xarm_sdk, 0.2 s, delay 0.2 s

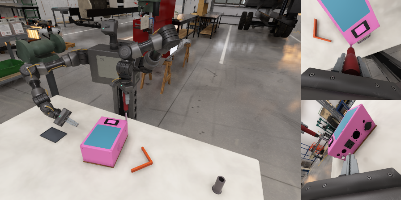R 512 -83 111, 1 92 -38, 78 -25 -57, 2. L 403 225 290, 1 -1 -100, -70 -71 0, 35. Base. Camera 1212 567 838, -83 -19 -53, -25 97 4
right.set_servo_cartesian([512.1, -82.6, 110.6, -123.6, -46.6, 24.8])
right.set_gripper_position(14)
left.set_servo_cartesian([403.2, 224.8, 290.3, -179.8, -0.7, -44.8])
left.set_gripper_position(268)
base.move(0.0, 0.0, 0.0)

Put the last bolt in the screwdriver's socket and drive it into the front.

right.set_servo_cartesian([502.1, -50.1, 123.0, -161.6, -79.0, 71.2])
right.set_gripper_position(0)
left.set_servo_cartesian([403.3, 225.0, 287.3, -180.1, -0.7, -44.9])
left.set_gripper_position(171)
base.move(0.1, 0.0, 0.0)
